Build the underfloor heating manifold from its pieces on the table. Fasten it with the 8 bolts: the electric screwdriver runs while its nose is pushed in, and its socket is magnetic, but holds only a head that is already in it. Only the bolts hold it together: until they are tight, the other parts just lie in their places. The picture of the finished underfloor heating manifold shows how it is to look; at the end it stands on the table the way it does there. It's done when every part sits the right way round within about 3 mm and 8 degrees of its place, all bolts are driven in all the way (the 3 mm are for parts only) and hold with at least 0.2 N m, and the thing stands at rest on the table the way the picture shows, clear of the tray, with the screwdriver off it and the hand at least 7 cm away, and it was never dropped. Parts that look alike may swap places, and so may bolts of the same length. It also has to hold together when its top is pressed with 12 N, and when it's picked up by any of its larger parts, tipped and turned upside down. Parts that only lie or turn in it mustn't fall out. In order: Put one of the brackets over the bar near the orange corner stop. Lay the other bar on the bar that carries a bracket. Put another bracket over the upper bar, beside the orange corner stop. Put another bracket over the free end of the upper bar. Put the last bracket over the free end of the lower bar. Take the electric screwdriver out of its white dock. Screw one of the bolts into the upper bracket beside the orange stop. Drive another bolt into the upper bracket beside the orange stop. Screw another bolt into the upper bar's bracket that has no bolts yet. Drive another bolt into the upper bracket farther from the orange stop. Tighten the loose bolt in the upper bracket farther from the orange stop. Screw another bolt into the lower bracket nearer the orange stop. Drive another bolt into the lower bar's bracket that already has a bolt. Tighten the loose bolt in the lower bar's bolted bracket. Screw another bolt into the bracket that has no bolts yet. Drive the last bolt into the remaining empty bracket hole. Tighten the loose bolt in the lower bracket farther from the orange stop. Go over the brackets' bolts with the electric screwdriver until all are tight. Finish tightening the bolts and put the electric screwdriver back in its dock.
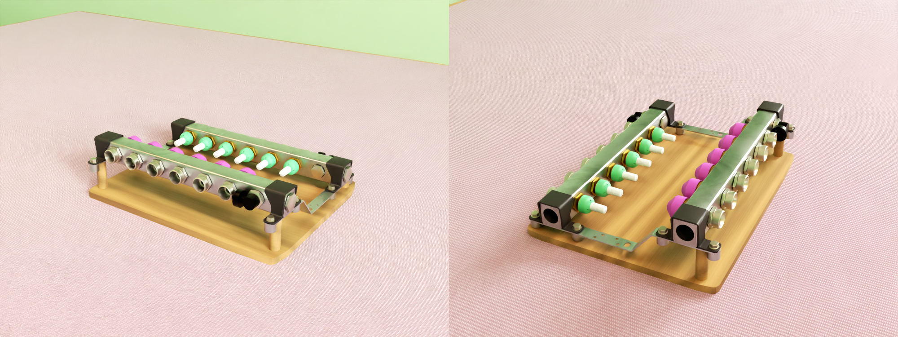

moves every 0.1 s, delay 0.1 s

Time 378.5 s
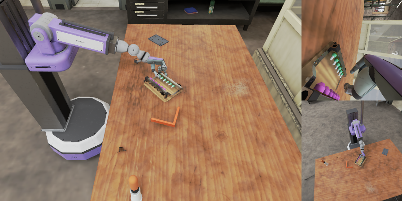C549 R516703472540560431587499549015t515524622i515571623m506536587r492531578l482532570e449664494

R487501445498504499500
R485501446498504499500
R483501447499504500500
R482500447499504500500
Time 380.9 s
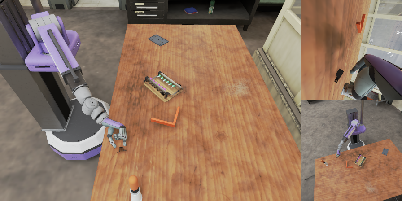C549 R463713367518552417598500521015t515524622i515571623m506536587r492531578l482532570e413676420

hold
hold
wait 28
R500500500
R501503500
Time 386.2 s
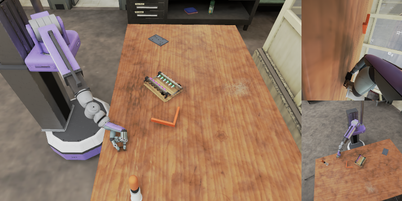C549 R464720367518552417598500521001t515533621i516564622m506534582r492530574l483531565e414681420

Rm500499496r500499496l501499496
Rm500499496r500499496l500499496
Rm500499496r500499496l500499496
Rm500499496r500499496
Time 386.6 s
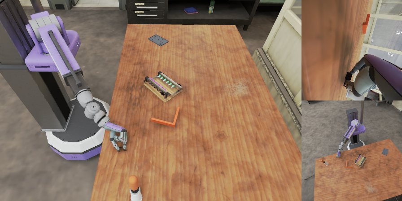C549 R464720367518552417598500521000t515533621i516564622m507532576r492529569l483530559e414681420

Rm500499496r500499496l500501498
Rm500500496r500500496
hold
Rm500501498
Rm500500498r500501497
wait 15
R500499501
R500495501
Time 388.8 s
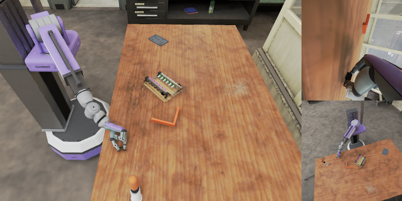C549 R464720367518552417598500521000t515533621i516564622m507532570r492529564l483531556e414681420

R501490501
R504481503501499500500
R509474508503499501500
R519473519507497503500
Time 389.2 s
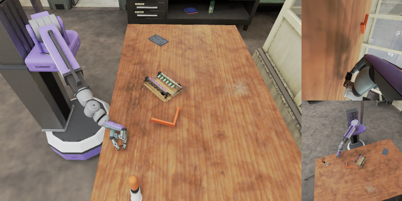C549 R465713369519554418598500522000t515533621i516564622m507532570r492529564l483531556e415675421

R528476528510496505500
R534479535513495506500
R535483537514495506500
R535487539514495506500
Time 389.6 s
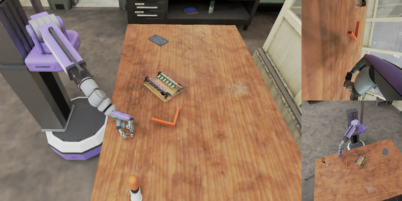C549 R476706380519566427596503527000t515533621i516564622m507532570r492529564l483531556e427662425

R535491539514494506500i501488497
R536493539515494506500t502511497
R537494539515494506500
R537495538515494506500
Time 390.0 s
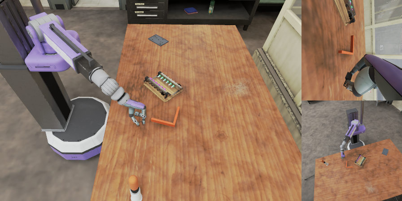C549 R491703397517580443593506535000t515533621i516564622m507532570r492529564l483531556e441654429

R536495538515494506500
R536495539515494506500
R536495541515494506500
R537495542515494506500
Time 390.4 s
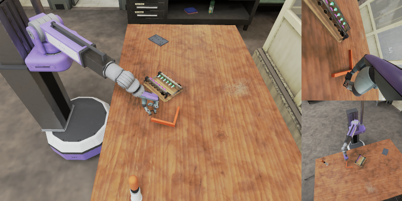C549 R505701413512591461590507544000t516533622i516564622m507532570r492529564l483531556e458649433

R537494542515494506500
R537494541515494506500
R537495541516494506500t501511496
R536496541516495505500
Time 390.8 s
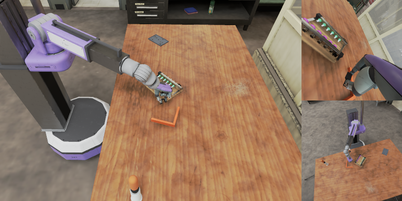C549 R520700431505598481585506552000t516533622i516564622m507532570r492529564l483531556e476646436

R536497542515495505500
R535500543515494506500
R534504543515494506500
R532509540514495505500
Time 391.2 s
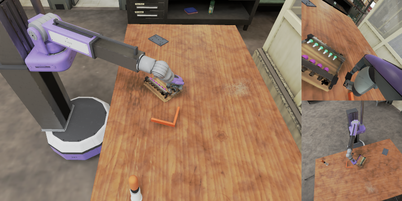C549 R534699449496600501581502559000t516533622i516564622m507532570r492529564l483531556e495648441

R529512536513495504500
R522514527511496503500
R514515517507498502500t500511496i502487497
R507514510504499501500
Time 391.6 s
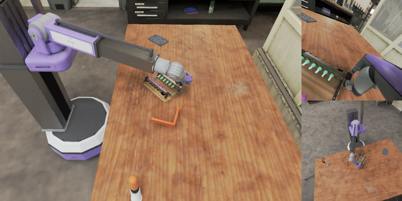C549 R544705463489598516577498564000t516533622i516564622m507532570r492529564l483531556e509655444

R502511504
R499506500
R499502499i502488497
hold
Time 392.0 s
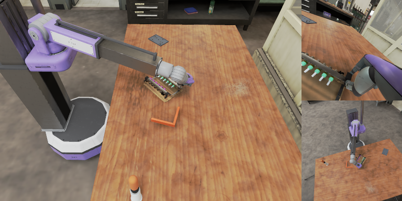C549 R546709465488598519577497564000t515533622i516563622m507532570r492529564l483531556e509658444

Rt502511496
hold
hold
Rt501512496
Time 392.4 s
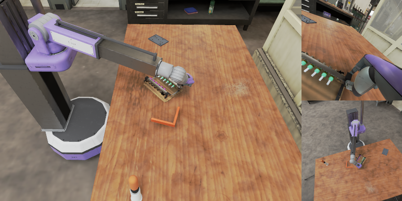C549 R546709465488598519577497564000t515533622i516563622m507532570r492529564l483531556e510659444

hold
hold
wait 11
Rt502512496
hold
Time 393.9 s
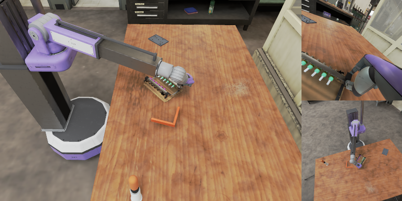C549 R546709465488598519577497564000t515533622i516563622m507532570r492529564l483531556e510659444

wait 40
Rt501511496
hold
hold
hold
hold
hold
hold
R498501500
R497503501
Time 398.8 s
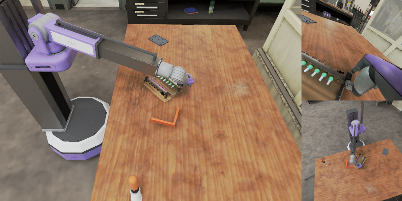C549 R546709465488598519577497564000t515533622i516563622m507532570r492529564l483531556e509659444

R498504501
R499505501t501511497
R499505500
R499505500
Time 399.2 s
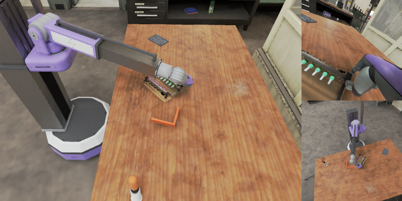C549 R545711465488598519577497564000t515532622i516563622m507532570r492529564l483531556e509661444

R499504500t501512496
R499505500
R499505500
R499505500
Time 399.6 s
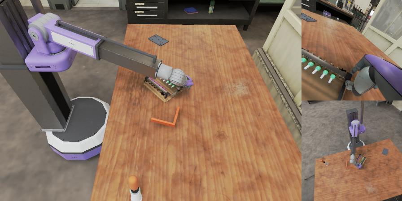C549 R545714465488598519577497564000t515532622i516563622m507532570r492529564l483531556e509663444

R499503500
hold
hold
hold
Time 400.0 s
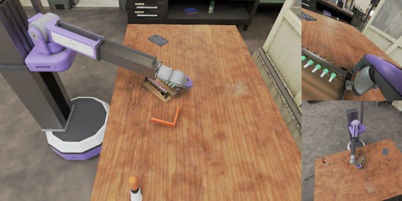C549 R545715465488598518577497564000t516533622i516563622m507532570r492529564l483531556e509664444

hold
hold
hold
hold
hold
hold
hold
hold
hold
hold
hold
hold
hold
hold
hold
hold
hold
hold
hold
hold
hold
hold
hold
hold
Rt502511496
Rt502511497
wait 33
Rt501511496
hold
hold
hold
hold
hold
hold
hold
hold
hold
hold
hold
hold
hold
hold
hold
hold
hold
hold
hold
hold
hold
hold
hold
hold
hold
hold
hold
hold
hold
hold
hold
hold
Ri501488497
hold
hold
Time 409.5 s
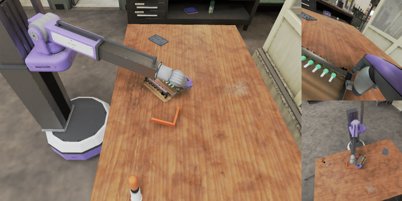C549 R545715465488598518577497564000t515533622i516563622m507532570r492529564l483531556e509664444

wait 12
Ri502487497
hold
hold
hold
hold
hold
hold
hold
hold
hold
hold
Rt500506498i501493498r500500499
R499499500501500500500t500501500i500499500r500500499l501500500
Rt500499500i500501500r499500500l499500500
Rr499500500l499500500
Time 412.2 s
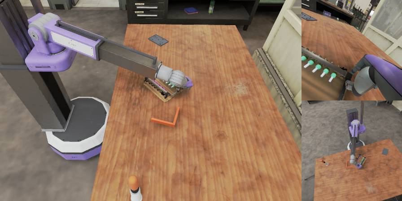C549 R545715465488597519577497564002t515532622i515565623m507532570r492529564l483531556e509664444

Rt500499500i500501500r500500499l500500501
Rt500499500r501500500l501500500
R499497500t500495500i500504500
R499493500499500500500t500494500i500506500m500502505r500500505l500499505
R499487500m500501507r499501510l500500509
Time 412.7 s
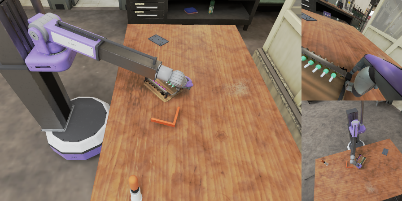C549 R545715465488597519577497564006t515528622i516567623m507532570r493529564l483531556e509663444

R499479500i499502500m500502512l500501510
R499477500m500502507l500501505
R499481500m500503506r500501503l500501502
R499488500m500501503r500501503l500501502
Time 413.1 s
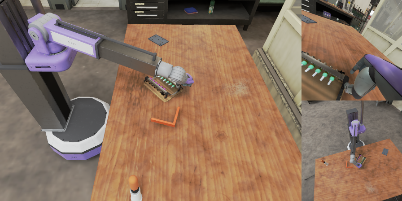C549 R545707465488598518577497564013t515525622i515571623m507535582r492530575l482532566e509656444

Rm500501503
Rm499501503r499501502l500501505
Rl500500504
Rm500501502
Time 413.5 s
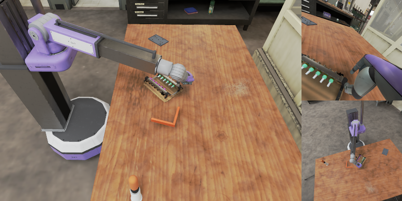C549 R545705465488598518577497564014t515525622i515570623m506536585r491531577l482532569e509655444

Rm500500502
Rt501500500i500501500
Rt517507500i501503500m499503505r500500501
Rt541526492i503511496m499513515r499505510l498503506
Rt550545477i506515491m498533523r497524524l493513516
